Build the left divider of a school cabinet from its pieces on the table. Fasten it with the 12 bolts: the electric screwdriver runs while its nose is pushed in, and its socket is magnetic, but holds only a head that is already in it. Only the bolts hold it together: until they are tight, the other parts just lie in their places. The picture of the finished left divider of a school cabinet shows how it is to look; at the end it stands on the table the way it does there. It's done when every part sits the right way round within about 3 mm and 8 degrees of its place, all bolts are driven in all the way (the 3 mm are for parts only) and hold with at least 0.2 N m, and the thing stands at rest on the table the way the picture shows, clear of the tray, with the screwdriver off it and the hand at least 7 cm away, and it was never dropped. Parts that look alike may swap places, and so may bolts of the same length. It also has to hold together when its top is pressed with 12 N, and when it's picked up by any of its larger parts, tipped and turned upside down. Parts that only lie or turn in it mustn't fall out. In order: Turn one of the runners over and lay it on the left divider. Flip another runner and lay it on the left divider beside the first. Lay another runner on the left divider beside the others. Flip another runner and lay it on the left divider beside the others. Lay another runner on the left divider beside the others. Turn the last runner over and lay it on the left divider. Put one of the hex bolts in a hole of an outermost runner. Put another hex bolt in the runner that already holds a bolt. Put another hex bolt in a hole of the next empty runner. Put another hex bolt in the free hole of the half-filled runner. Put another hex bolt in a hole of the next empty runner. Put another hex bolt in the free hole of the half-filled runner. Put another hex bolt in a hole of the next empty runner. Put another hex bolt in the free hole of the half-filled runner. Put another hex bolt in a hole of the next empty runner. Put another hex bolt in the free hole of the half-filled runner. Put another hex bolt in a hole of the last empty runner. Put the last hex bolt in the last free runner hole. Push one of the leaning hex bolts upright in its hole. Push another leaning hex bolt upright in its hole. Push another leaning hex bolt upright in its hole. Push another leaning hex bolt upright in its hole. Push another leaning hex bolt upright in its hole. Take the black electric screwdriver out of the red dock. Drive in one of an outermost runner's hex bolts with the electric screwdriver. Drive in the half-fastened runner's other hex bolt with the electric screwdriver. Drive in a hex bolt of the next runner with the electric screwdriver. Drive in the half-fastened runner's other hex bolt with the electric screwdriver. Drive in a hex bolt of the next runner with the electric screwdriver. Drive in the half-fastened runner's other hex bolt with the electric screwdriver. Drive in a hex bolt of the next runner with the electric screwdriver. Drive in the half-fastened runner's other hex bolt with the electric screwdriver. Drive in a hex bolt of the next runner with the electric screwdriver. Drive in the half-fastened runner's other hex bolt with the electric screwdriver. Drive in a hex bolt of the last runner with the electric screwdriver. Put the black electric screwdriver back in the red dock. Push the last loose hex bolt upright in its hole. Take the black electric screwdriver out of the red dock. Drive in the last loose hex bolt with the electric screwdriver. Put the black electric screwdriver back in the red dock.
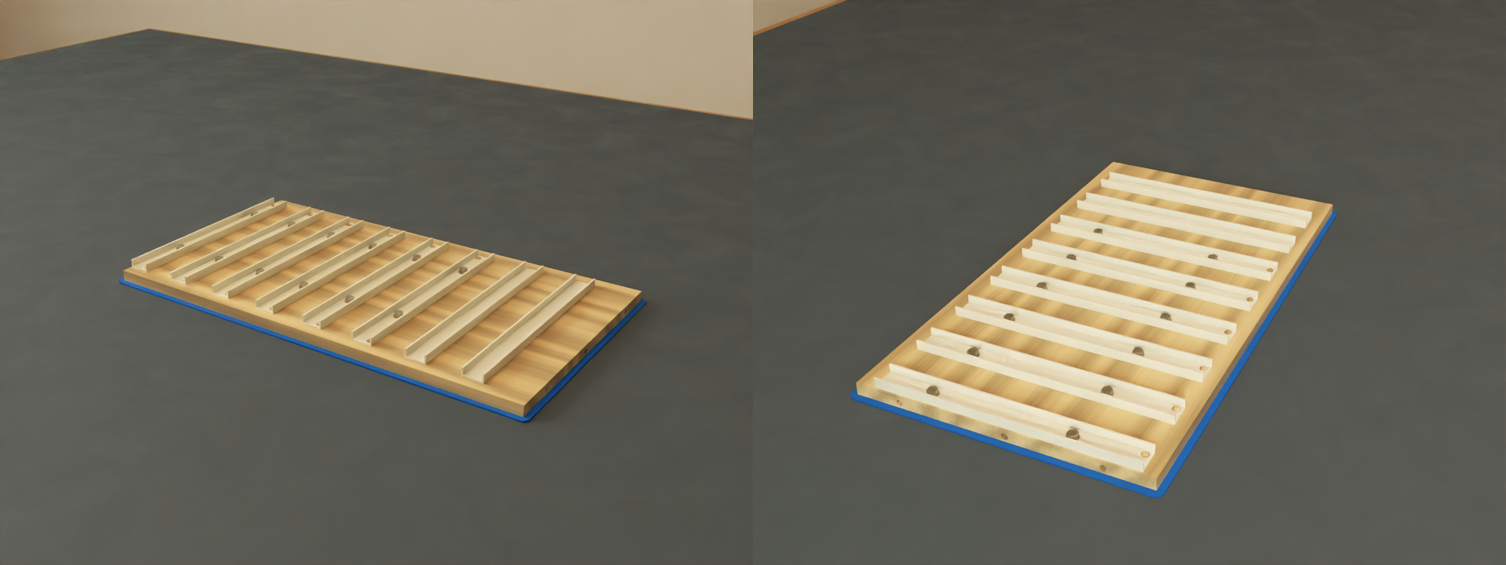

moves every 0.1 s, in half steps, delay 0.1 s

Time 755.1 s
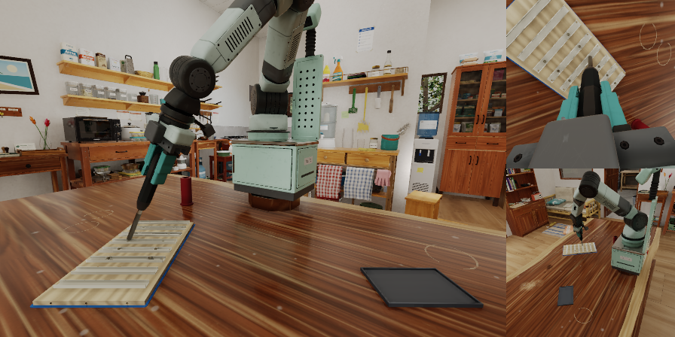C509 R443525372458590507425461553029e521415391

R501476490496500470500e443470525
R499480487496500465500
R498486485493500465500
R498490485494500466500
R497494488495500473500
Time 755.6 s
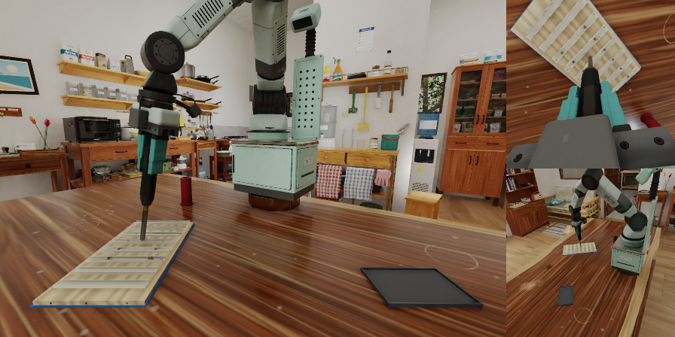C509 R443520369488599502417488555029e502407398

R498498492497500479500
hold
hold
hold
hold
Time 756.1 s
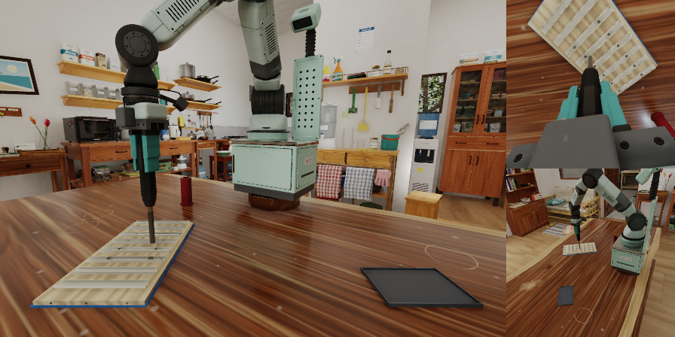C509 R443520368500600501416500555029e496408399

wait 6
R503498498
R508500493
R510502489
R510504489
R509504492
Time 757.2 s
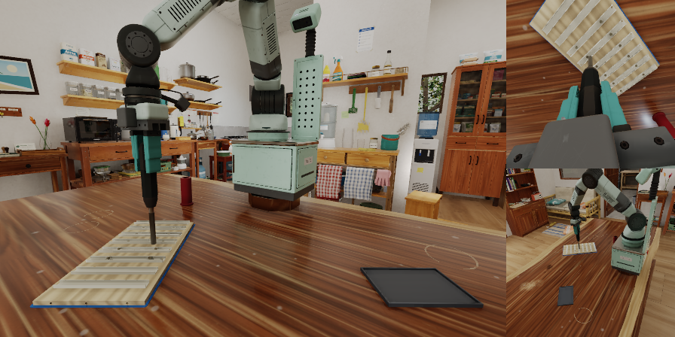C509 R444520366500600501416500555029e497408398

R505506497
R502504499
hold
R500498500
hold
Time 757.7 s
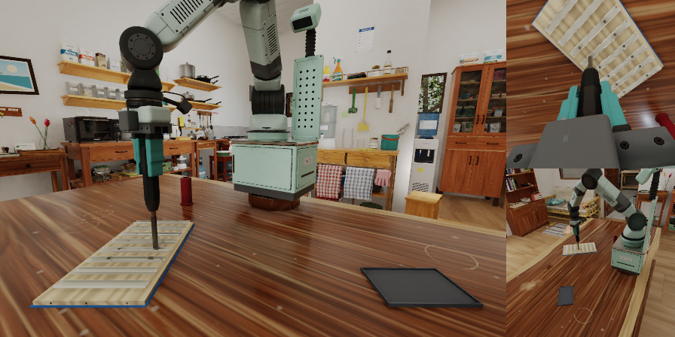C509 R445521365500600501416500555029e497409397

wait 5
R500500500
hold
R502500499
R502500499
hold
R500500500
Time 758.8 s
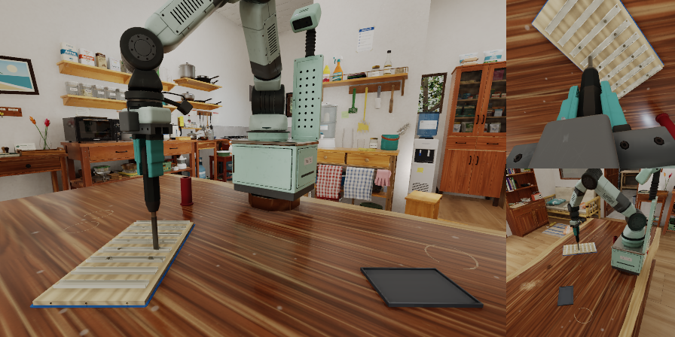C509 R445522365500600501416500555029e498409397

R500502500
hold
hold
R503502501
R502504499
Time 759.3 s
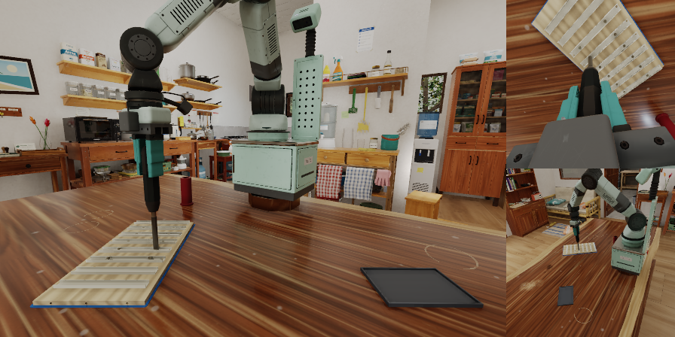C509 R446522365500600501416500555029e498409397

hold
R500506500
R501508502
R501510502
R500510500
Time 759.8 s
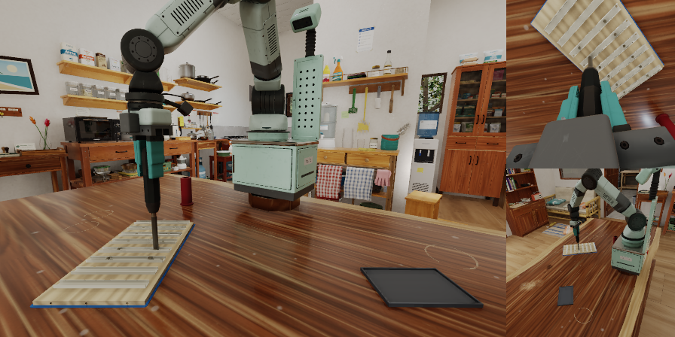C509 R446523365500600501416499555029e497410397

R500508500
R502506499
R500508500
hold
hold
